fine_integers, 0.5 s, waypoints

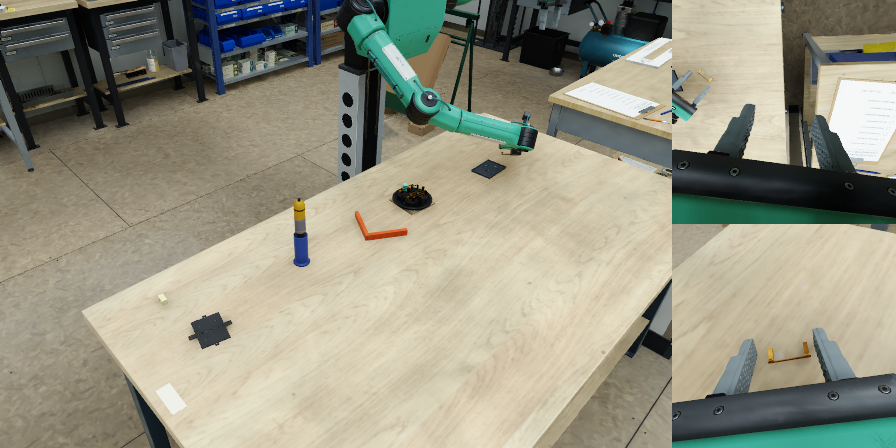R 540 131 41, -54 62 -56, 75 66 0, 58. L 441 422 412, 9 -2 -100, 21 98 -1, 58. Base. Camera 1386 -1565 960, -59 55 -59, 68 73 0
53973,13110,4111,-9131,-20087,-4845,5780,44086,42223,41212,3186,30361,-239,5775,0,0,0

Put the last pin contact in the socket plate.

54034,12922,1342,-9050,-20107,-4780,5780,44080,42210,41217,3187,30372,-222,5775,4,-3,0
